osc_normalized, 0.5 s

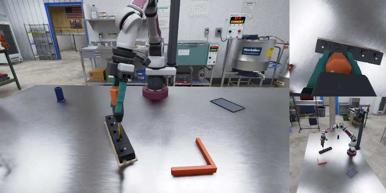R 495 -126 927, 13 -21 -97, -83 -56 1, 33. Camera 896 -5 1137, -91 -7 -40, -7 100 -1

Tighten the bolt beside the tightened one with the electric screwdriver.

[0.011, -0.008, 0.006, 0.000, 0.000, 0.000, 1.00]
